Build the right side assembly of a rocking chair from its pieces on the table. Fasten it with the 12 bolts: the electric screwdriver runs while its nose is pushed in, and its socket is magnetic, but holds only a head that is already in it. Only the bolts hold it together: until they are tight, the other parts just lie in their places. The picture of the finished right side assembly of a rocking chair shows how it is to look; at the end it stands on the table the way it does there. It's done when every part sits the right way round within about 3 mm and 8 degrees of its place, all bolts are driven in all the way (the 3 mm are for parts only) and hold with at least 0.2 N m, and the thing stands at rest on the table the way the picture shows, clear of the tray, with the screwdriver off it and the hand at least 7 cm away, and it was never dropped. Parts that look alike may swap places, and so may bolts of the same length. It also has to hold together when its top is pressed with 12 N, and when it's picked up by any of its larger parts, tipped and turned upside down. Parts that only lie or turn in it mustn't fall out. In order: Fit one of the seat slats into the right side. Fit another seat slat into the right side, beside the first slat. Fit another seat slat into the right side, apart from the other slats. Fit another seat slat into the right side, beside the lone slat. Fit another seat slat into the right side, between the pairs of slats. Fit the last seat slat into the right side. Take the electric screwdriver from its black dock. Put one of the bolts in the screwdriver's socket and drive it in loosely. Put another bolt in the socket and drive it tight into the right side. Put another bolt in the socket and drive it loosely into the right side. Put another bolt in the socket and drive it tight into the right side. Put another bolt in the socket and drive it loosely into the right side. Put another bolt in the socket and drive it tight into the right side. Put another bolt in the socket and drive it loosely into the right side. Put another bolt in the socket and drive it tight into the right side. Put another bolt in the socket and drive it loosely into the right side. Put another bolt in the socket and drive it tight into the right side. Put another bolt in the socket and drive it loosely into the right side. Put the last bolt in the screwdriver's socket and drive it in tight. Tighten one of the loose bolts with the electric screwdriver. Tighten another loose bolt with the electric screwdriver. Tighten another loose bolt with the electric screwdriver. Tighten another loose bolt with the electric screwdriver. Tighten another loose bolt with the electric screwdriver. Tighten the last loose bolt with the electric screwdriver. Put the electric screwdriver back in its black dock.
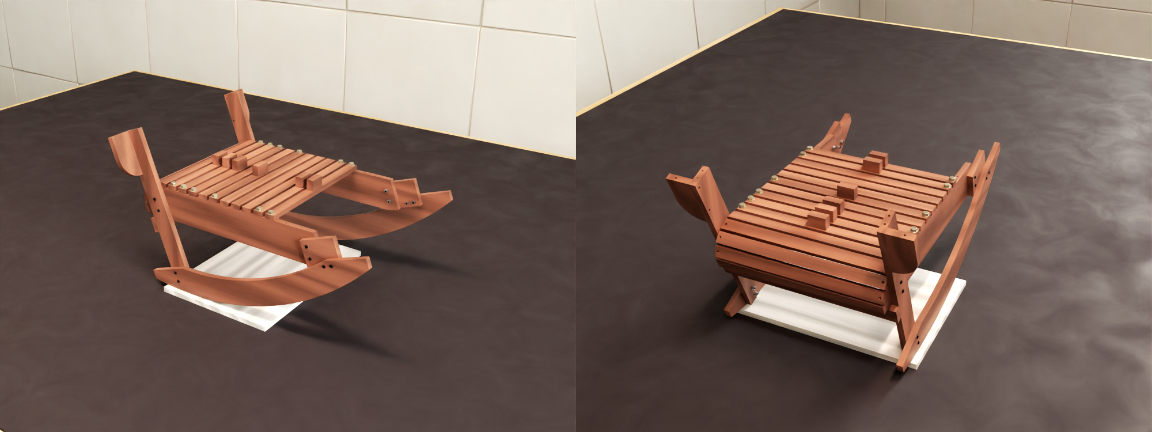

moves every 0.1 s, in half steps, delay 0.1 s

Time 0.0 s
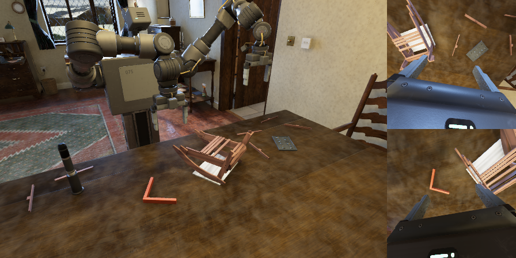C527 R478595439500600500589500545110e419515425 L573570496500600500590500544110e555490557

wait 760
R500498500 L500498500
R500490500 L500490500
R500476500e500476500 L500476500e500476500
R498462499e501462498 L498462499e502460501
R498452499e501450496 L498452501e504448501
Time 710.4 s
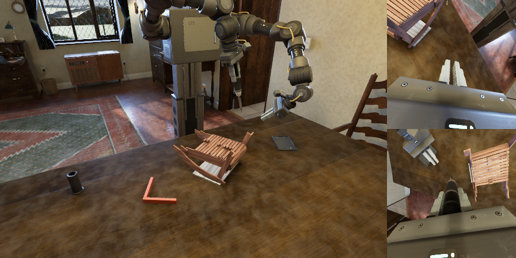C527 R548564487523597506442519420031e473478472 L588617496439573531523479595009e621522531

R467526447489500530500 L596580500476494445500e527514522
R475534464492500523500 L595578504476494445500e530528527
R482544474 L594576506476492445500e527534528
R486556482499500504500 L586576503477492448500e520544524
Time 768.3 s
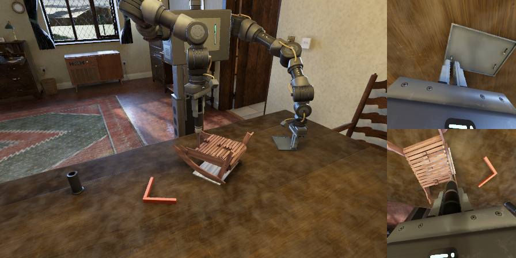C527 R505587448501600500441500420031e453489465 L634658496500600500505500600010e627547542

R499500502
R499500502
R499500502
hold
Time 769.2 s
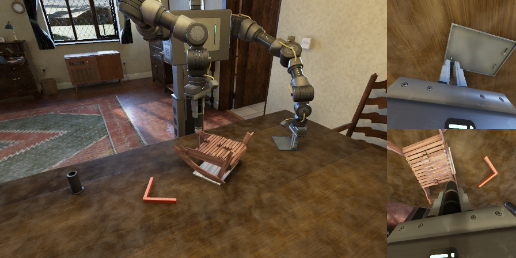C527 R505588448501600500441500420031e453489465 L634658496500600500505500600010e627547542

R499500502
hold
hold
R500498500
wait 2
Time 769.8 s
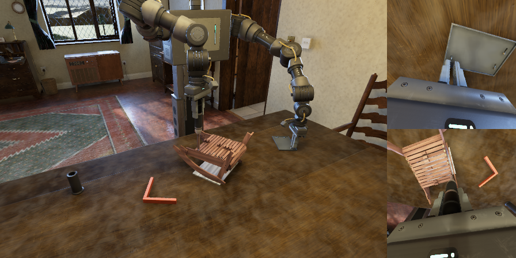C527 R505589448501600500440500420031e453490465 L634658496500600500505500600010e627547542

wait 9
R500498500
R500500500
hold
R499502502
hold
R501500502
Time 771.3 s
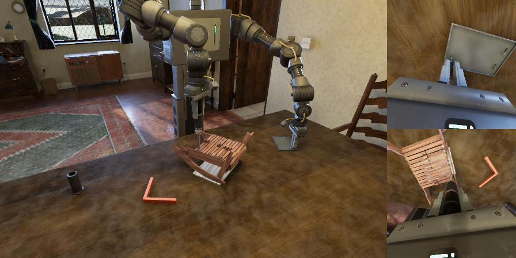C527 R505589448501600500441500420031e453490465 L634658496500600500505500600010e627547542

hold
R500500500
hold
hold
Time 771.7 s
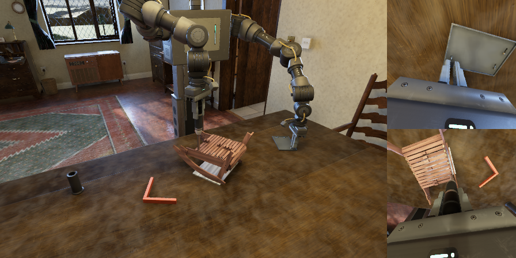C527 R506590448501600500441500420031e453490465 L634658496500600500505500600010e627547542

R499498502
R499500502
R499500502
R499500502
hold
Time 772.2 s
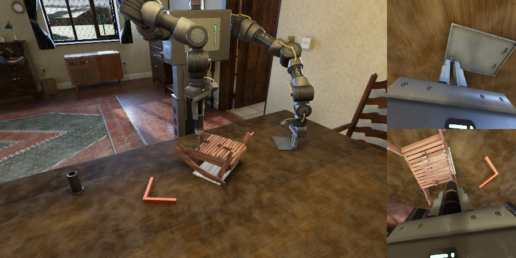C527 R505590448501600499441500420031e453491465 L634658496500600500505500600010e627547542

hold
hold
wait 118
R500502500 L498504499499496502500
L498508499499494502500
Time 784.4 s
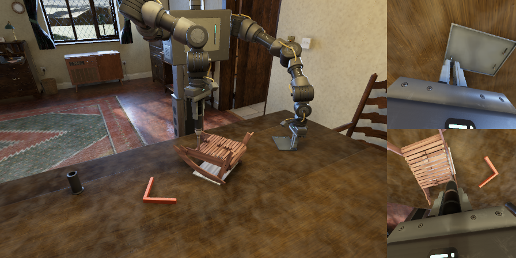C527 R505590448501600499441500420031e453490465 L634658496500600500505500600010e627547542

R499504502 L499510498
R500506500 L499508498500498500500
R500508500 L498506499
L500506500
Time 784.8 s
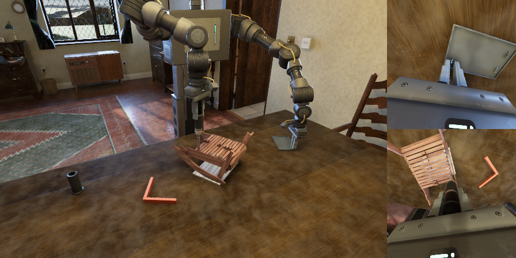C527 R505590448501600499441500420031e453491465 L634659496499600500503500600010e626549542

L500506500
L500506500
R500506500
L501504498
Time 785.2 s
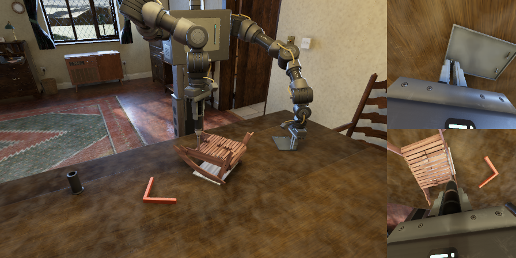C527 R505590448501600499441500420031e453491465 L634661496499600500502500600010e625550542

hold
hold
hold
hold
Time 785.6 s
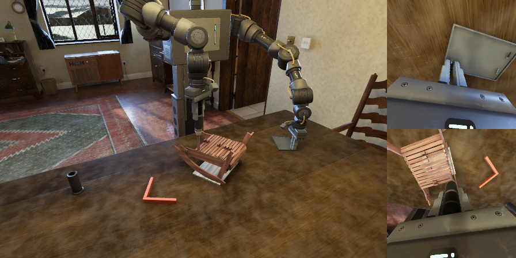C527 R505591448501600499441500420031e453491465 L634661496499600500502500600009e624550542

hold
hold
hold
hold
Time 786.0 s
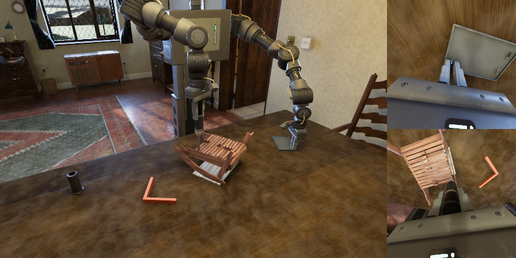C527 R505591448501600499441500420031e453491465 L634661496500600500502500600009e625550542

hold
hold
hold
hold
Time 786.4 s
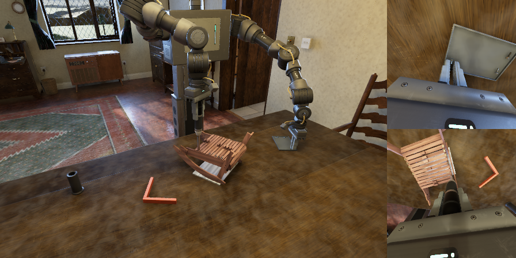C527 R505591448501600499441500420031e453491465 L634661496500600500502500600009e624550542

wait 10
R500502500 L500502500500500500491
R500498500
R490498497504500493500
R473500492507500481500
R458502488511500470500 L500500500
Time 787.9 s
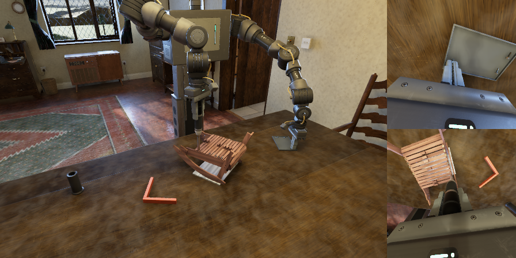C527 R505590448502600500441501420031e452491465 L634661496499600500502500600002e624550542

R453504489510500465500
R453506489510500465500 L500498500
R458508488511500470500 L502496501
R460512489511500470500 L502490501
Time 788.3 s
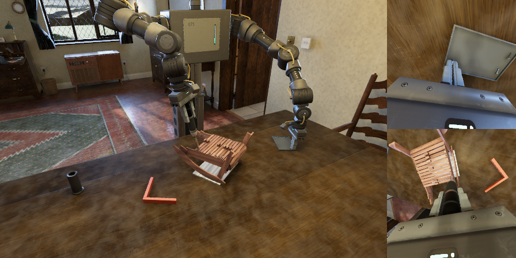C527 R496591446525597506443520420031e428497466 L634661496500600500502500600002e624550542

R460514489511500470500 L500484500
R467514491506500477500 L498484501
R483508495503500488500
R496498499
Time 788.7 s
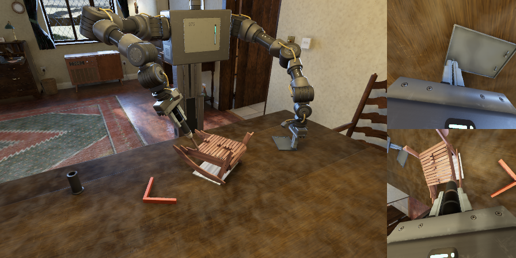C527 R489594443543589512448536422031e411505470 L634659495500600500502500600002e626548542

R502494501
R502488501
R498482501
R490472499
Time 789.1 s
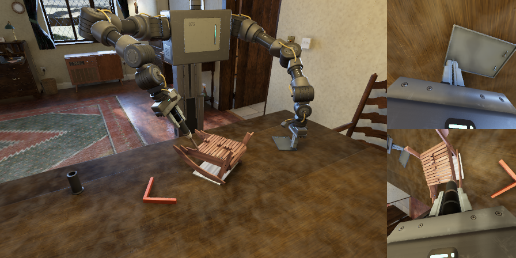C527 R488594443545588513449537422031e411505470 L634658496499600500502500600002e627547542

R485466496501500498500
R483452495e487470511
R482432497499500502500 L502500501
R500422508499500504500
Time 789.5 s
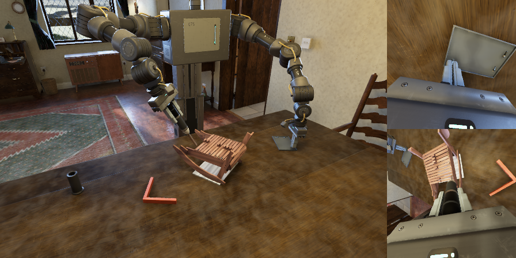C527 R485589442546588513449538422031e408501472 L634658496500600500502500600002e626547542

R530424525499500504500
R558438539499500504500
R572450547499500504500
R577460553501500504500
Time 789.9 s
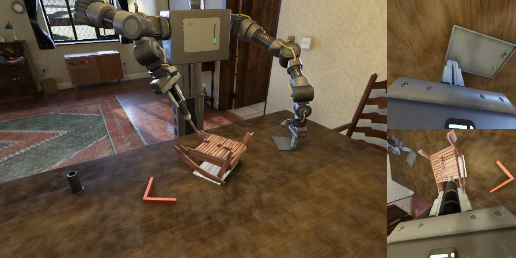C527 R489573446543589512448535422031e409492473 L634658496500600500502500600002e626547542

R578462555e555468488
R577464553499498504500
R579460553
R580458554499500502500
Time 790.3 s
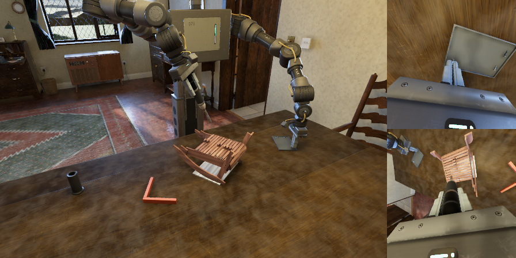C527 R505565457540591512447533422031e420486470 L634658496500600500502500600002e626547542

R581458552499500504500
R580460554499500504500
R580460556499500502500e581462506
R576462555499500502500
